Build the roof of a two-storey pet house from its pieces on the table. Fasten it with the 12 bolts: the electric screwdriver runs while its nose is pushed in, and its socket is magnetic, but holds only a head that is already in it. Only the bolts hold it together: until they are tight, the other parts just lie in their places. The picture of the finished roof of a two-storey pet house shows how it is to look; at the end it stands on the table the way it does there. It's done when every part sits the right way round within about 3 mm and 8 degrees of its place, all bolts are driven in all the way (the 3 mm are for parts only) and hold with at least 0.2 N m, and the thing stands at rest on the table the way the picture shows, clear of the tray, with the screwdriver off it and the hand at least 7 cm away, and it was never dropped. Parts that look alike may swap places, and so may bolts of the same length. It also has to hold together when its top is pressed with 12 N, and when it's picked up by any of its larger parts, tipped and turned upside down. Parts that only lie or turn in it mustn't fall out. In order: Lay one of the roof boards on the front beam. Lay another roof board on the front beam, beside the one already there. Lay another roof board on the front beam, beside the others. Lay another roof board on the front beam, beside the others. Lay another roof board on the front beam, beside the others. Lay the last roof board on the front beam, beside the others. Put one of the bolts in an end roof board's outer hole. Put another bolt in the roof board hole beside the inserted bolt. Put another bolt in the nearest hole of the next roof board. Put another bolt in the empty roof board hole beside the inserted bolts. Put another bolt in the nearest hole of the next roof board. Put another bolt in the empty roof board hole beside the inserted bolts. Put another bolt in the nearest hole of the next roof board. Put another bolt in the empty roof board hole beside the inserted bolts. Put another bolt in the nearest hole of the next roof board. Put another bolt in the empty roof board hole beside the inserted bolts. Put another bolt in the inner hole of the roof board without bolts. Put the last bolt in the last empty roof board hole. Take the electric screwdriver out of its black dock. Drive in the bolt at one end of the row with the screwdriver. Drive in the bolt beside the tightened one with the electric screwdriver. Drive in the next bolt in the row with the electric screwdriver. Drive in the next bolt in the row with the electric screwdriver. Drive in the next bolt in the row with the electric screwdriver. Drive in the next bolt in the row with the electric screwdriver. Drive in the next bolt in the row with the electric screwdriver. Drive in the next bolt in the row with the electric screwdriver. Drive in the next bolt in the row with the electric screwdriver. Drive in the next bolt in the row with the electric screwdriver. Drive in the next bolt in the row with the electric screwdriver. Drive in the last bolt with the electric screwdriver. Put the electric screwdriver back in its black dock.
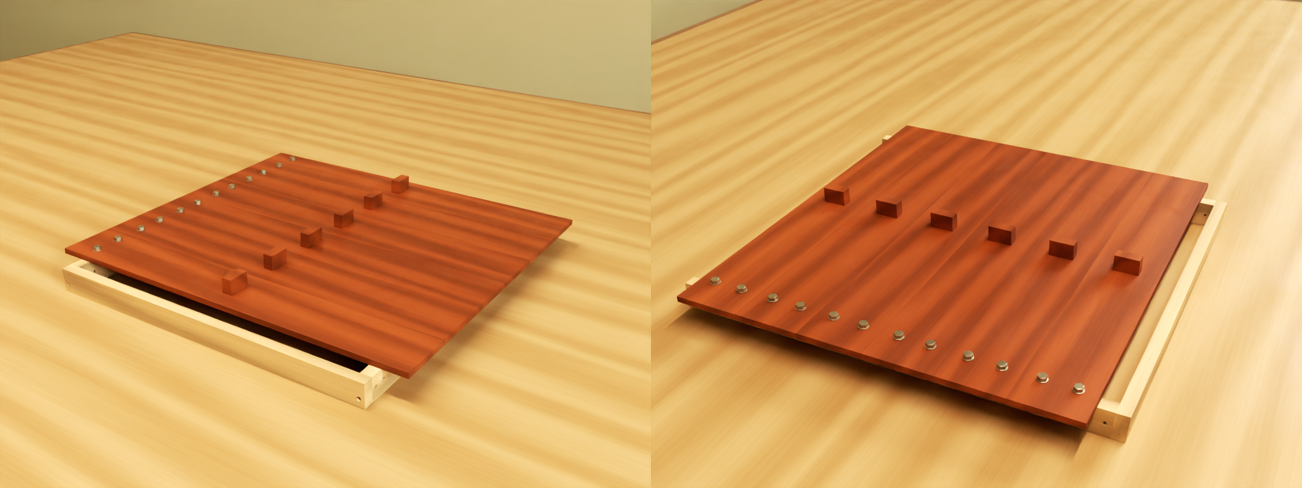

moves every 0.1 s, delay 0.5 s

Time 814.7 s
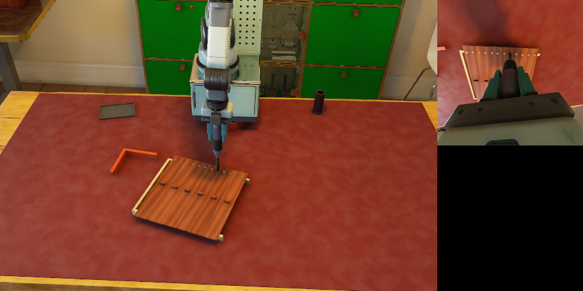C540 R497736541499600499599501486034e502606580

hold
hold
hold
hold
hold
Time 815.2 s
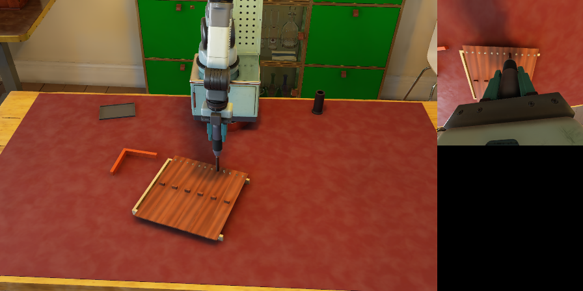C540 R497736541499600499599501486034e502606580

R499503500
hold
hold
R500503501
hold
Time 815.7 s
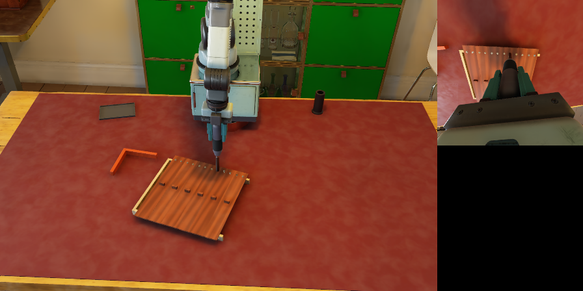C540 R497736541499600499599501488034e502606580

hold
hold
hold
hold
hold
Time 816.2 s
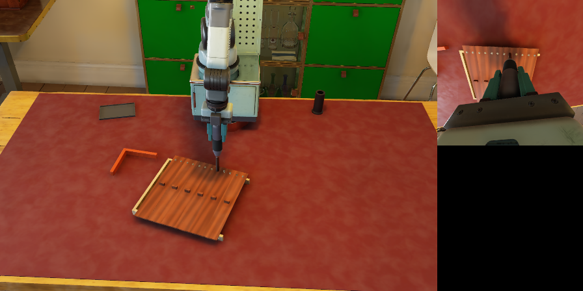C540 R497736541499600499599501486034e502606580

hold
R502501500501500502500
R506499499501500505500
R511499498502500510500
R515501498502501513500
R517502497502500515500
R518502496502500515500
R517503496502500514500
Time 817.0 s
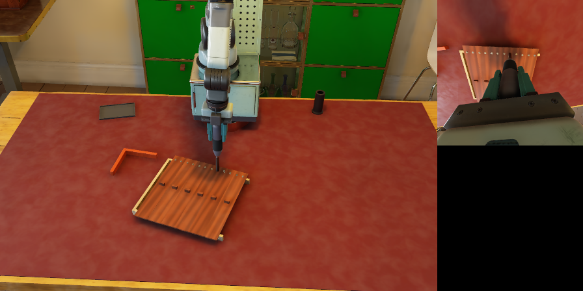C540 R498736541498600500599502486034e503606580

R517503496501500513500
R513502498501500510500
R509500499500500506500
R503497500500499501500
R499493501500499497500
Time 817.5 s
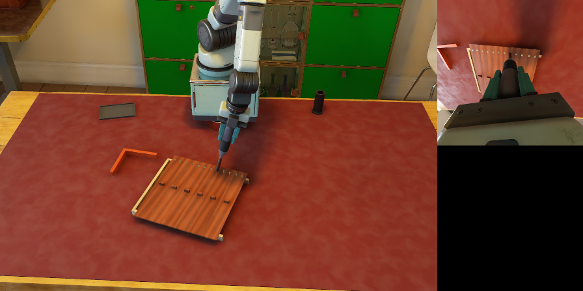C540 R506736540475597503596525487034e525610581

R495490501499500492500
R492489500498500488500
R490490500498500485500
R490492500498500484500
R489495500498500485500
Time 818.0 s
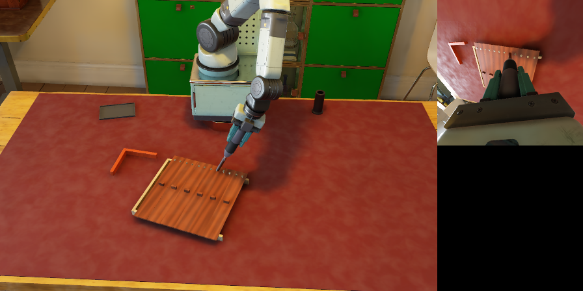C540 R512737539461592505591539487034e538616582

R489497500498500486500
R491498501498500490500
R494499500499501494500
R497498500500500497500
hold
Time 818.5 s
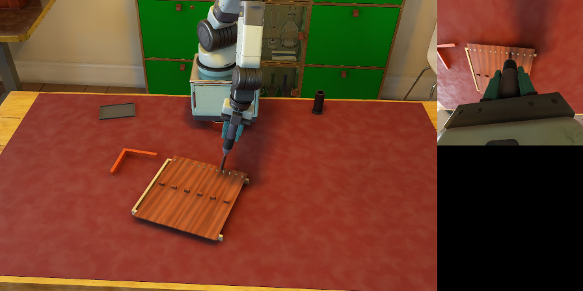C540 R507733539483599502598517487034e520607583

hold
hold
hold
hold
hold
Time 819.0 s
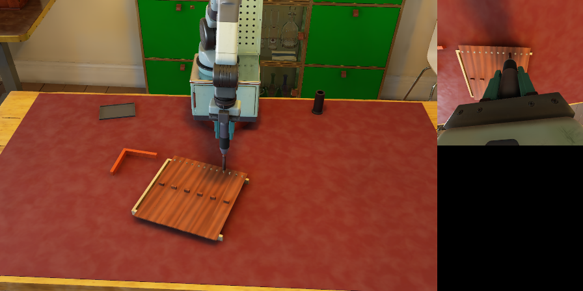C540 R503732539499600500599501486034e507605583

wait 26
R500500500
R498502501499500500500
R498504502
R499504501499500499500
R500504500
R500503500
R500503500
R500503500
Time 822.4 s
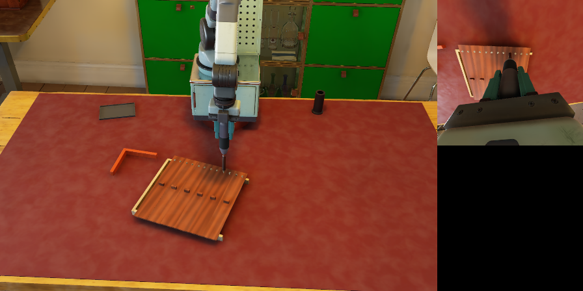C540 R503732539499600499599501486034e506605583

R500503501
R500503501
hold
hold
R500503500
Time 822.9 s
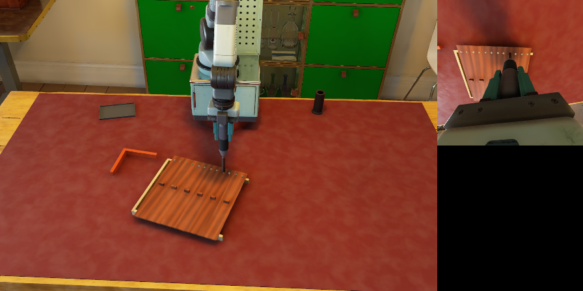C540 R503734539500600498599500486034e506605581

hold
R500503501
R500503501
hold
R500504500
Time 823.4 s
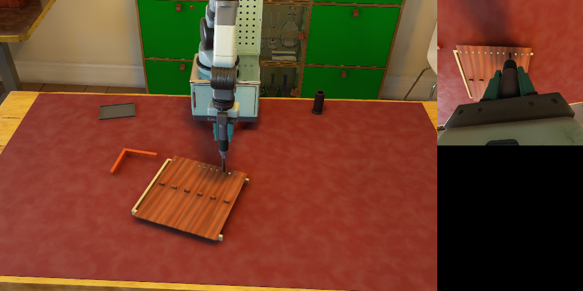C540 R502735539500600498599500486034e506606581

hold
hold
hold
R500504501
hold
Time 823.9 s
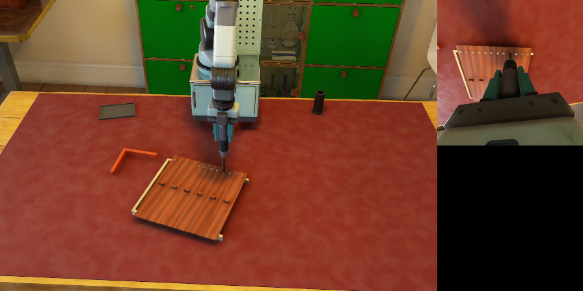C540 R502735539500600498599500486034e506606581

R500504501
R500504500
hold
hold
R500504501
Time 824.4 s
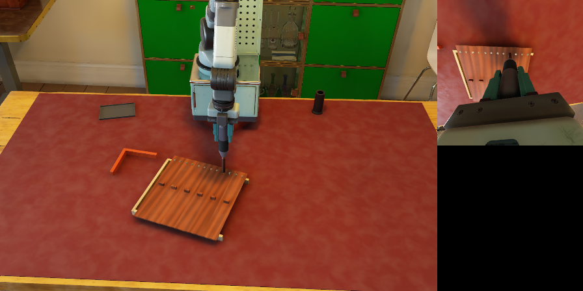C540 R502735539500600498599500486034e506606580

hold
hold
R500505500
hold
hold
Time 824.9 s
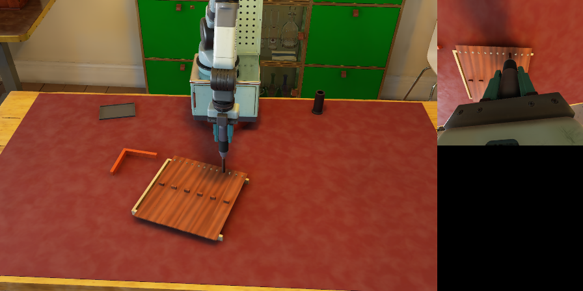C540 R502736539500600498599500486034e506606580

R500505501
hold
R500505501
hold
R500505501
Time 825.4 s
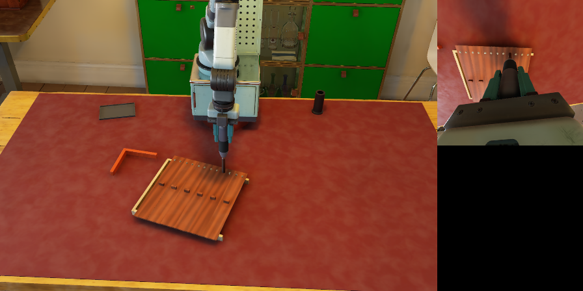C540 R502736539500600498599500487034e506606580

hold
hold
hold
hold
hold
